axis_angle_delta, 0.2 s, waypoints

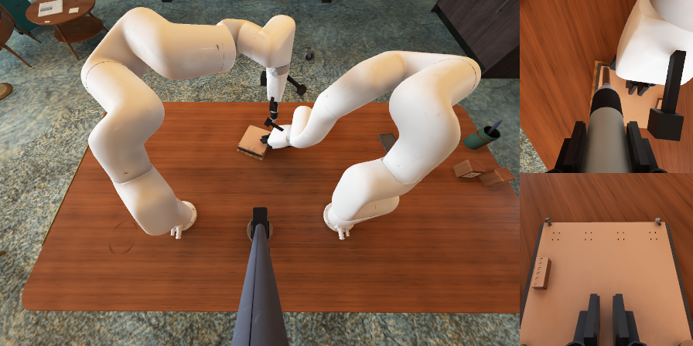R 413 -27 57, 31 71 -64, 92 -40 0, 10. L 464 -56 233, -1 0 -100, -96 26 0, 31. Camera -100 0 786, 42 0 -91, 0 -100 0

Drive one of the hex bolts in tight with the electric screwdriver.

right position: -0.2 -0.1 -0.4; rotation: -0.82 0.52 0.23 0.7; gripper: 1.0
left position: 0.2 -0.2 2.4; rotation: -0.83 -0.53 -0.18 0.2; gripper: 0.0
